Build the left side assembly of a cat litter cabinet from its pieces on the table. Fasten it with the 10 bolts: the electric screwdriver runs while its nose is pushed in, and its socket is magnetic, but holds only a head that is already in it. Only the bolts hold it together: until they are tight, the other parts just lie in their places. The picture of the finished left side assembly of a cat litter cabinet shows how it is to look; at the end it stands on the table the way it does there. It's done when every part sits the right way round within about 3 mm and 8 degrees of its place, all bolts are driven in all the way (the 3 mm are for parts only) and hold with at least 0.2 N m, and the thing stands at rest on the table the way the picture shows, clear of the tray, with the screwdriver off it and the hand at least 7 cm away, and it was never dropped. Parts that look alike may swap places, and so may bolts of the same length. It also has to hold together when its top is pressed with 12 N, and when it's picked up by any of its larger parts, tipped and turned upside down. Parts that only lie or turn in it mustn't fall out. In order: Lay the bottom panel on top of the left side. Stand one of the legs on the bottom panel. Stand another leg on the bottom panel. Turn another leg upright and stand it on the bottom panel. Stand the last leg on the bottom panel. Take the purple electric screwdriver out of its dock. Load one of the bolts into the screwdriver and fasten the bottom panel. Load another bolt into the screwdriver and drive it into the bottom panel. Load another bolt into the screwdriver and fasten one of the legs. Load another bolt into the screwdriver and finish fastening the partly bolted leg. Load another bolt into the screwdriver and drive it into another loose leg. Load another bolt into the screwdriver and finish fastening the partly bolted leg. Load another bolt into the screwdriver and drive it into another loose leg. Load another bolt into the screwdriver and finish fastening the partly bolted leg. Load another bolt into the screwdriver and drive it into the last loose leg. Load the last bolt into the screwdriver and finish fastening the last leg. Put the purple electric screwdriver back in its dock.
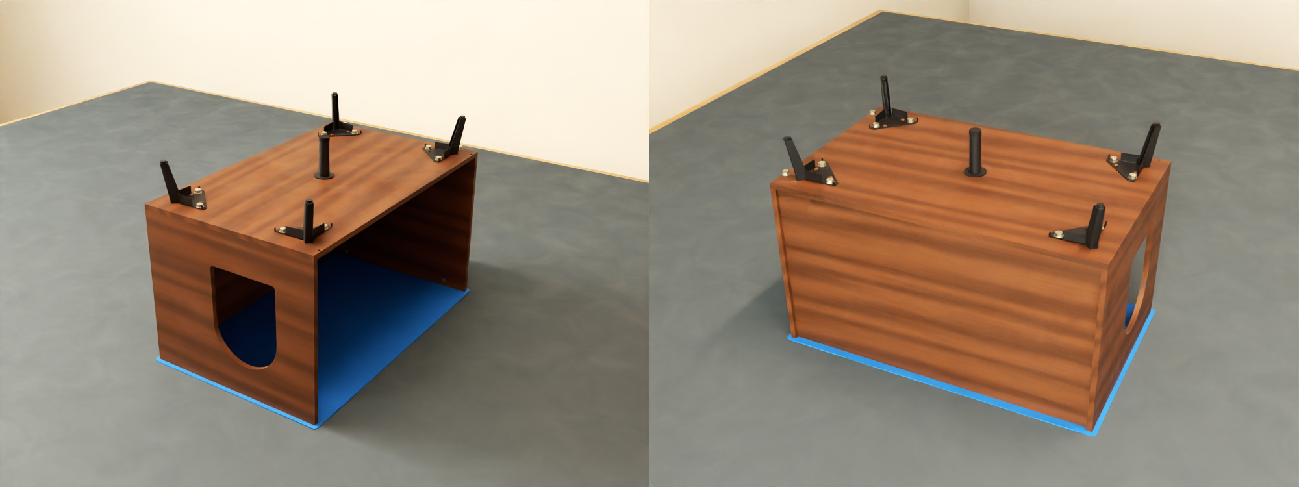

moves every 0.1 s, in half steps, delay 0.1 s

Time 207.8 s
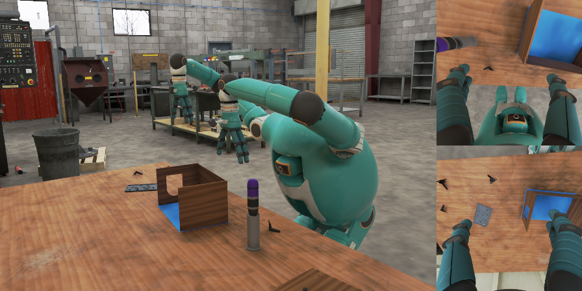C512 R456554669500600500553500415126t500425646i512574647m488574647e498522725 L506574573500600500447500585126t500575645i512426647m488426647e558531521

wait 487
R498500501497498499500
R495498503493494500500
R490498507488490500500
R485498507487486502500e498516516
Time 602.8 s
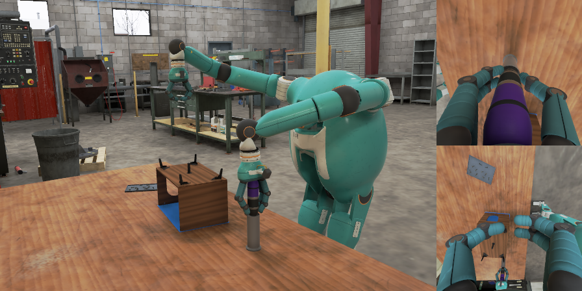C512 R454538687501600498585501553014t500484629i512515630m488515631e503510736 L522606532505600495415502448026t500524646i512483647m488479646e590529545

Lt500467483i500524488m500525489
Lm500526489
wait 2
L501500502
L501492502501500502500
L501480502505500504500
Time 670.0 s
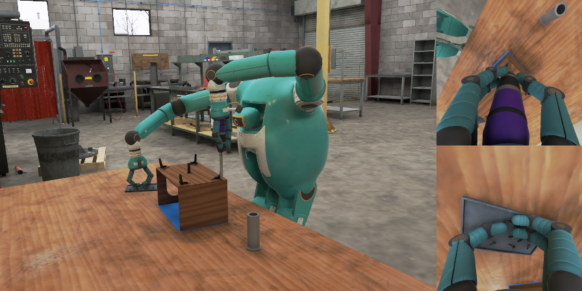C512 R403638697512599496588491546007t500487629i512512631m488511630e445551747 L500566582506600500465503406018t500520644i512490646m488480645e564500552

R501508502i500501500 L498502504500472500500
Ri500500501 L497502499500516500500
Ri500500501 L496500498500546500500
Ri500499500 L498502497500556500500
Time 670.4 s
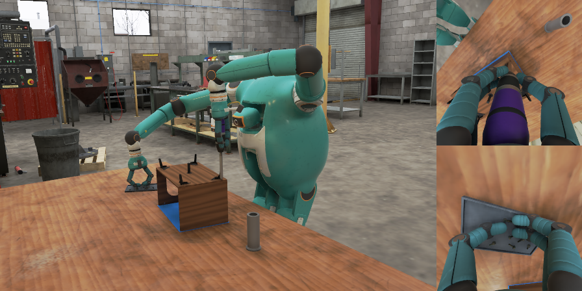C512 R403638697512599496588491546007t500487629i512512631m488511630e444551748 L500566582506600501472502404018t500520644i512490646m488480645e564499552

L499502498501528502500
L500502500501484502500
L499502503500468500500
L498502501500480500500
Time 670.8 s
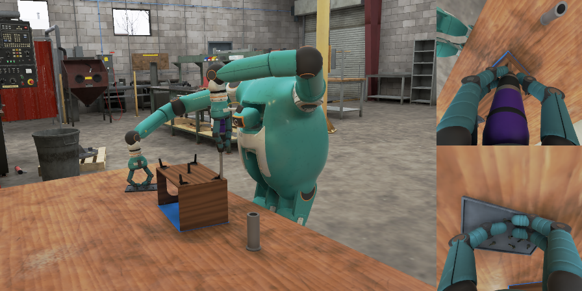C512 R403638697512599496588491546007t500487630i512512631m488511630e444551748 L500566582506600500464502407018t500520644i512490646m488480645e564500551

hold
hold
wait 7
L498500501
L499498498502500499500
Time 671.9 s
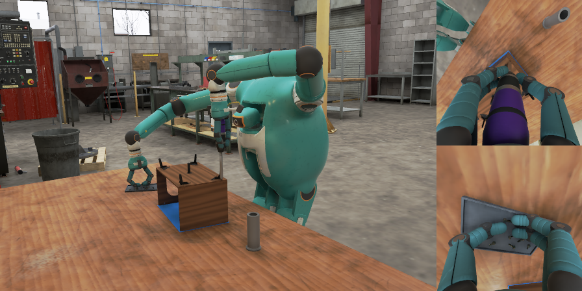C512 R403638697512599496588491546007t500487630i512511631m488511630e444551748 L500566582506600501469502405018t500520644i512490646m488480645e564500552

hold
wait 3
Rt500496503 L498500501
hold
L498502501500512500500
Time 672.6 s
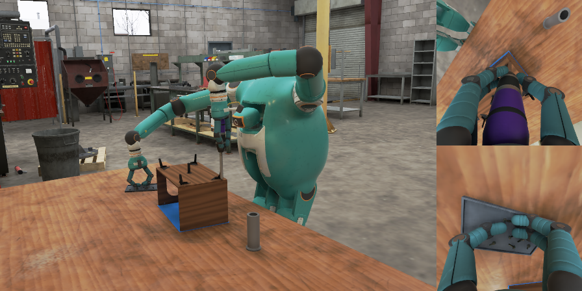C512 R403638697512599496588491546007t500487630i512511631m488511630e444551748 L500566582506600501469503405018t500520645i512490646m488480645e564500551

L497500499500534500500
L497500499500526500500
L499500503500488500500e499492503
L499500506500456500500
